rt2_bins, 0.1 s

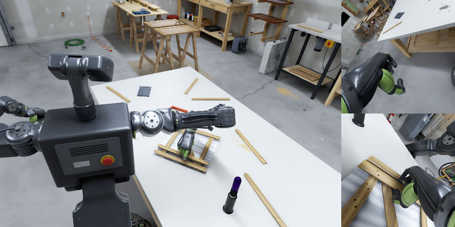R 171 -440 20, -10 5 -99, -78 61 11, 12, tips 18 28 106, 18 66 107, 7 45 63, -10 43 56, -22 42 51. L 400 290 172, 0 0 -100, -82 57 0, 24, tips 16 -20 107, 16 -74 107, 6 -43 74, -10 -40 66, -21 -39 59. Base. Camera -635 -110 942, 78 -22 -59, -24 -97 4

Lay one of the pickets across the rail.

0 128 128 127 128 128 128 255 128 128 128 128 128 128 128 128 128 128 128 128 128 128 128 128 128 128 128 128 128 191 128 128 128 128 128 128 128 128 128 128 128 128 128 128 128 128 128 128
